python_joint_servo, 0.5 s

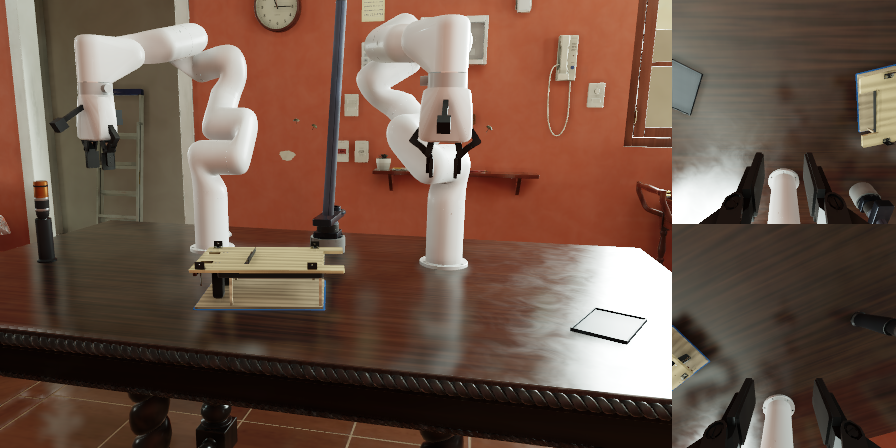R joints -2 -34 -19 137 -12 75 8, 345 -472 279, 0 -1 -100, -39 -92 1, 58. L joints -61 -47 43 133 30 86 -31, 381 330 289, 0 0 -100, 0 -100 0, 40. Camera 1505 368 386, -96 -22 -19, -22 97 1
right.servo_j([-0.032, -0.594, -0.339, 2.399, -0.203, 1.311, 0.138])
right.gripper.move(0.058)
left.servo_j([-1.060, -0.824, 0.752, 2.328, 0.527, 1.497, -0.539])
left.gripper.move(0.040)

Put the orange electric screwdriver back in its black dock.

right.servo_j([0.155, -0.579, -0.212, 2.383, -0.117, 1.333, 0.108])
